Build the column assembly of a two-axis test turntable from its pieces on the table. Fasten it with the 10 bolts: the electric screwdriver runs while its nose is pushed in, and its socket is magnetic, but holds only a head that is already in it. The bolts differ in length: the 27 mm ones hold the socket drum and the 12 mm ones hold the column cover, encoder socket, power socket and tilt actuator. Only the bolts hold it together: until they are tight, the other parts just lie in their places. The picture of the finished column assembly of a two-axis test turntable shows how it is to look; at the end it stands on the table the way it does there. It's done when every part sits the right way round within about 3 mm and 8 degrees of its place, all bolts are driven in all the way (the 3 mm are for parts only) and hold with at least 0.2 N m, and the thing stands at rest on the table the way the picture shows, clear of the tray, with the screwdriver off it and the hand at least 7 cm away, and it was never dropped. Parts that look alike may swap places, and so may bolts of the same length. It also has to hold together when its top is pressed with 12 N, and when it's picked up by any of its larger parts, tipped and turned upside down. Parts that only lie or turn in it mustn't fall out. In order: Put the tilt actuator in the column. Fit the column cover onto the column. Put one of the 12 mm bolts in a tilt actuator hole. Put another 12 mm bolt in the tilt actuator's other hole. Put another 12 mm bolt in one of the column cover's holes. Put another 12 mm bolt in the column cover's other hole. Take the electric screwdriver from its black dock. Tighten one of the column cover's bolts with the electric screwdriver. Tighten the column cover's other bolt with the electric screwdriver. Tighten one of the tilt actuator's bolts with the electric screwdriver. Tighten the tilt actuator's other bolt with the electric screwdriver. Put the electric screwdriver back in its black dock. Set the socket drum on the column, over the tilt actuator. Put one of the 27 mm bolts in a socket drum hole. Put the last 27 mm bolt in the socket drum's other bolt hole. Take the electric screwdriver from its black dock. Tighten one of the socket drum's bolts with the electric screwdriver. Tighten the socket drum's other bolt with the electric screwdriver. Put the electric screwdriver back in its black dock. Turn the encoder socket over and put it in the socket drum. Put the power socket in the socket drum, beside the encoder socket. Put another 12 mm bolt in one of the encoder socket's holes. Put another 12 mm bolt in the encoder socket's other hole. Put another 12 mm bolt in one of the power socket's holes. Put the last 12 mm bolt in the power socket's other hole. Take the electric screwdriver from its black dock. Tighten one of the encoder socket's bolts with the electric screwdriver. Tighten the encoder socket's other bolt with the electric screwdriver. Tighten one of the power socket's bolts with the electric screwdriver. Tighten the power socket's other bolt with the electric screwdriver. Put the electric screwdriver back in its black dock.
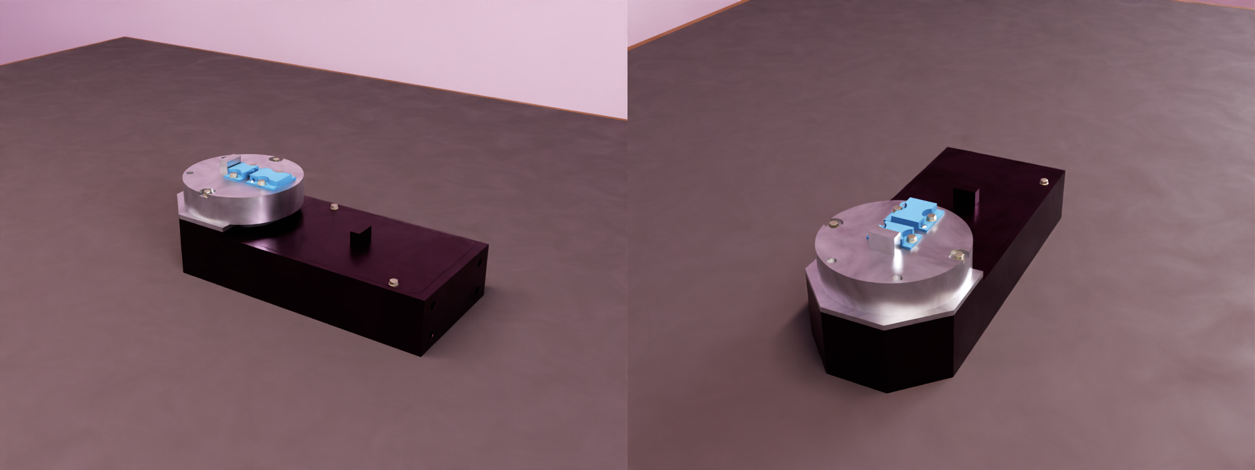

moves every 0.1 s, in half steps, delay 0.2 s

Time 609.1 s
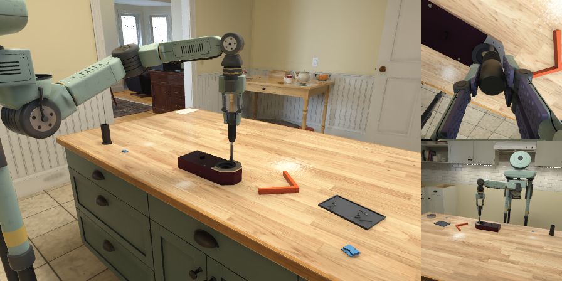C519 R519561492501600500597499477030e430513508

hold
hold
R500508500
hold
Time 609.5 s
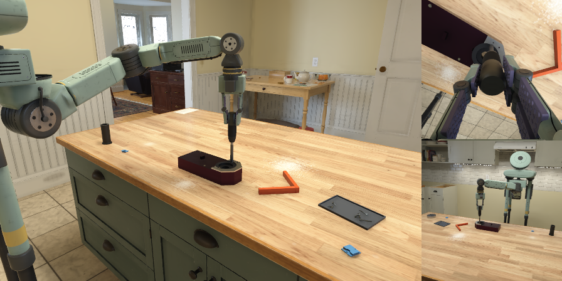C519 R519561492501600500597499477030e430513508

hold
R500508503
hold
hold
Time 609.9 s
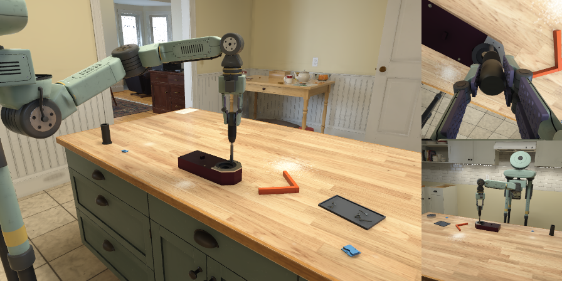C519 R519561492501600500597499477030e430513508

hold
hold
R501508502
hold
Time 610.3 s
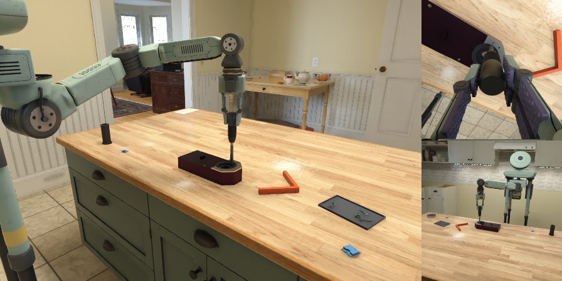C519 R519562492501600500597499477030e430513508

hold
hold
hold
R500508500
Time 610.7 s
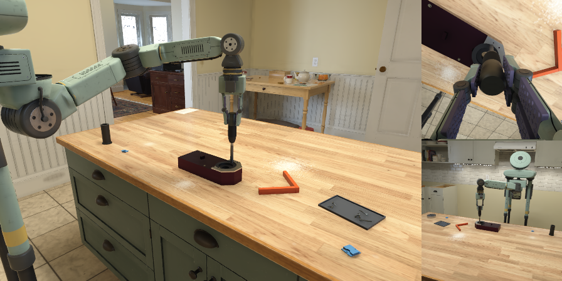C519 R519562492501600500597499477030e430513508

hold
hold
hold
hold
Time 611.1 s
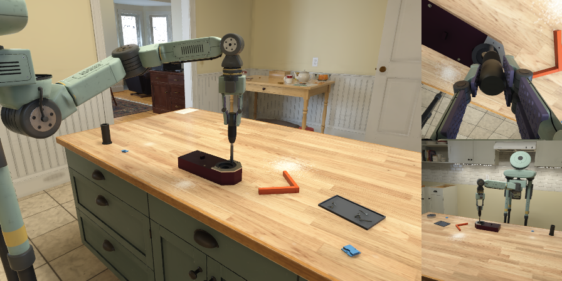C519 R519562492501600500598499478030e430513508

hold
hold
hold
hold
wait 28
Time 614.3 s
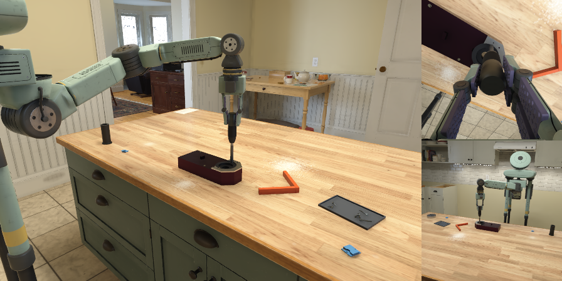C519 R519562492501600500597499477030e430513508

hold
hold
hold
hold
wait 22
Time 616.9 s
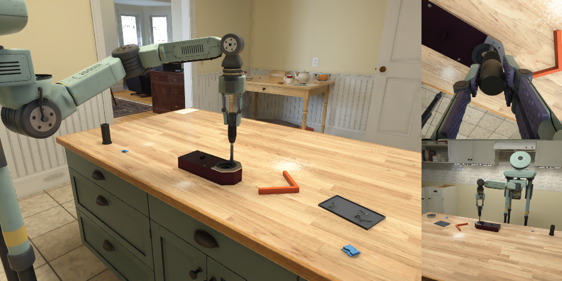C519 R519562492501600500597499477030e430513508

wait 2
R501502502
R500494503
R500488503
R498482501
